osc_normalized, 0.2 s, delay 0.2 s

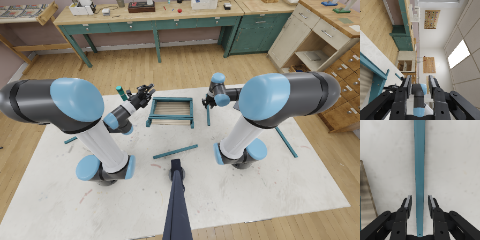R 456 -297 51, 0 -1 -100, -17 -99 1, 34. L 441 101 300, 71 -71 0, 0 0 100, 36. Camera -94 -7 847, 49 -6 -87, -11 -99 0

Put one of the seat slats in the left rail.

[-0.001, 0.001, -0.025, 0.007, -0.008, 0.000, 0.20, 0.000, 0.000, 0.000, 0.000, 0.000, 0.000, 0.15]
